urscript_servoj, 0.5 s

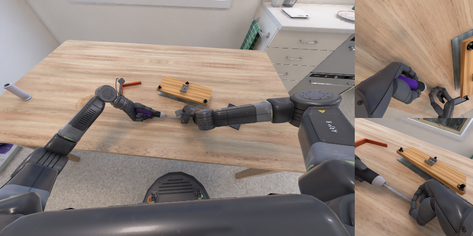R joints 78 38 -108 116 19 -59 117, 451 -51 -2, 4 37 -93, 100 -8 1, 0, tips 18 39 106, 19 51 108, 7 44 65, -10 41 58, -21 41 53. L joints 41 38 -39 93 85 -81 112, 465 100 48, -15 -96 -24, -11 -23 97, 23, tips 15 -26 124, 23 -63 125, 6 -64 125, -10 -43 56, -22 -42 51. Torso joints 244. Base. Head -3 53. Camera 108 -4 558, 53 -4 -85, -6 -100 1
servoj([1.3649, 0.6586, -1.8866, 2.0250, 0.3324, -1.0254, 2.0384]) # right
rq_move(255) # right
set_thumb([0.018, 0.039, 0.106]) # right
set_index([0.019, 0.051, 0.108]) # right
set_middle([0.007, 0.044, 0.065]) # right
set_ring([-0.010, 0.041, 0.058]) # right
set_little([-0.021, 0.041, 0.053]) # right
servoj([0.7183, 0.6593, -0.6809, 1.6213, 1.4804, -1.4168, 1.9516]) # left
rq_move(195) # left
set_thumb([0.015, -0.026, 0.124]) # left
set_index([0.023, -0.063, 0.125]) # left
set_middle([0.006, -0.064, 0.125]) # left
set_ring([-0.010, -0.043, 0.056]) # left
set_little([-0.022, -0.042, 0.051]) # left
set_torso([0.244])
set_base([0.000, 0.000, 0.0000])
set_head([-0.0590, 0.9224])

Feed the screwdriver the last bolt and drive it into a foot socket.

servoj([1.3634, 0.6528, -1.8859, 2.0181, 0.3341, -1.0250, 2.0379]) # right
set_thumb([0.019, 0.042, 0.104]) # right
set_index([0.020, 0.048, 0.107]) # right
set_ring([-0.010, 0.042, 0.059]) # right
servoj([0.6300, 0.7122, -0.6584, 1.7292, 1.3935, -1.2118, 1.6947]) # left
rq_move(233) # left
set_thumb([0.017, -0.051, 0.116]) # left
set_index([0.021, -0.051, 0.120]) # left
set_middle([0.006, -0.055, 0.121]) # left
set_little([-0.021, -0.041, 0.051]) # left
set_base([0.000, 0.000, -0.0002])
